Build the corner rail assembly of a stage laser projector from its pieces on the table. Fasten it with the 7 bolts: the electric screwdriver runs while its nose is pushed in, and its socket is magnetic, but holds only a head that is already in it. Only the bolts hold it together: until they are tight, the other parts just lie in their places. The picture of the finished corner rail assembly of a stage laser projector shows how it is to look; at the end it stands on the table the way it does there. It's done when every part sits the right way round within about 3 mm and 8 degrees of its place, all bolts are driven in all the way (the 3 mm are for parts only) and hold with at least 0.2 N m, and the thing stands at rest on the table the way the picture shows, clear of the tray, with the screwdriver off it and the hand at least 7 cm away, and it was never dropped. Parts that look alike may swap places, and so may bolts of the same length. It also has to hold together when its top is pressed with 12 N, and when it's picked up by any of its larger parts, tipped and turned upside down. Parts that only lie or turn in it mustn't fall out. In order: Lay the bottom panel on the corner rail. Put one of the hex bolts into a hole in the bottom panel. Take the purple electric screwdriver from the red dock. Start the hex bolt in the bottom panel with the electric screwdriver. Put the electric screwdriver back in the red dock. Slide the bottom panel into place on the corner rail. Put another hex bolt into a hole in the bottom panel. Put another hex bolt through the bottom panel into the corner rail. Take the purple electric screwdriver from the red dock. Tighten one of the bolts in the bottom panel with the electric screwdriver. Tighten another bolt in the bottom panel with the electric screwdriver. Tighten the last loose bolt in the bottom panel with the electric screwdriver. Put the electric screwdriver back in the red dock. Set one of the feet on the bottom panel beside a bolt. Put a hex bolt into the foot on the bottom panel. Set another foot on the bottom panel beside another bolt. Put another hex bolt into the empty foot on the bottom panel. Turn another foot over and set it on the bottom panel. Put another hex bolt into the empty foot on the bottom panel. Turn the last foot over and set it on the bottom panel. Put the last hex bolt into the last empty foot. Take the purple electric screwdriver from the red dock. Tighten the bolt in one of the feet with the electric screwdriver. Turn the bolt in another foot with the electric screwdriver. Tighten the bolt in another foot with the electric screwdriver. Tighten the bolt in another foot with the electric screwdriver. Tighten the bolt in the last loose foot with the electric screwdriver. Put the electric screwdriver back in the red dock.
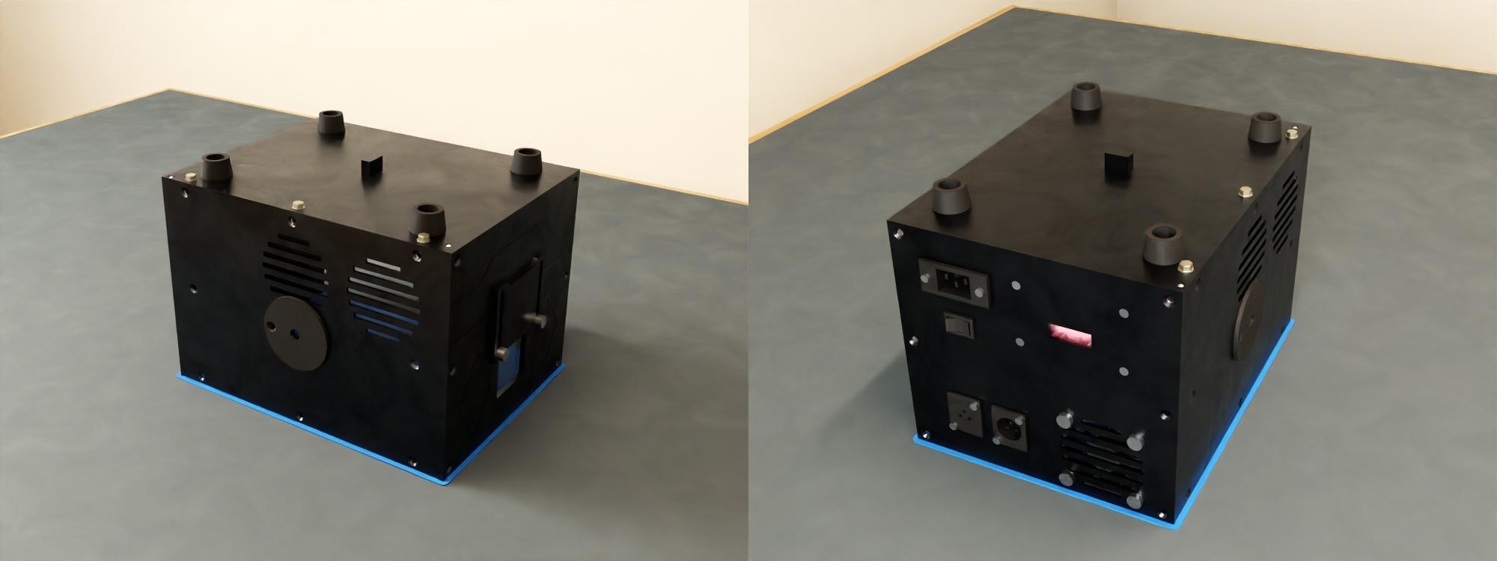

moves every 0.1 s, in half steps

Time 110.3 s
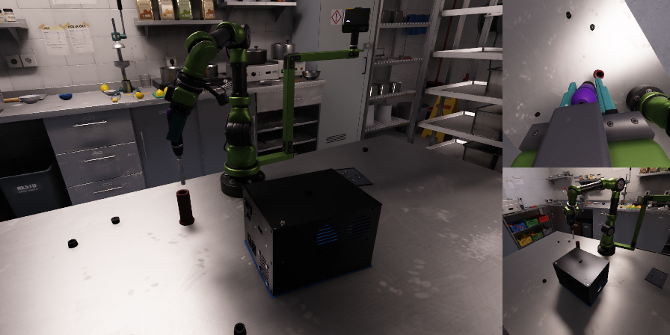C525 R450558424459591498496501600035e491501500

R553466414498474501500
R560470417499476503500
R566474420498476501500
R572476421500476500500
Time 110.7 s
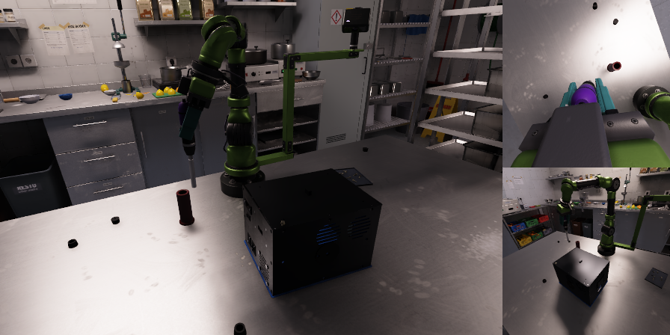C525 R462551406459591490478501598035e490500489

R579478426500478500500
R584482430498478501500
R587484435498478501500
R587486440498478501500
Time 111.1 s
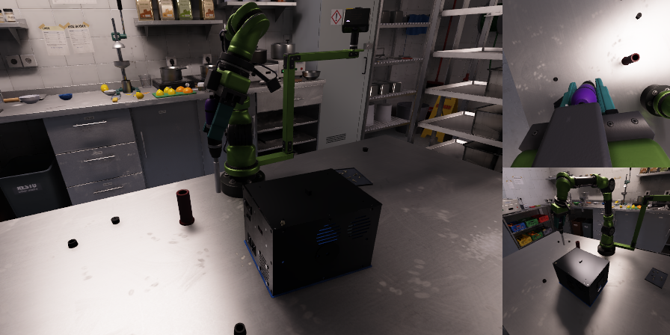C525 R480547391461591484463501593035e491501477

R591490445499480498500
R590492448499480498500
R585496451498482501500
R575498454498484501500
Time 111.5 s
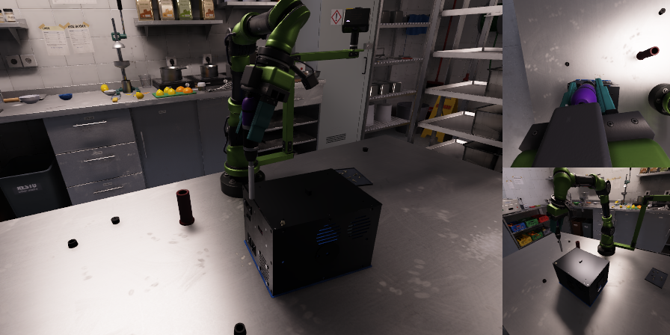C525 R499546380464591478450501587035e495504465

R562498463500486500500
R547498469500490500500
R531500479498494501500e505512474
R518500487498496501500
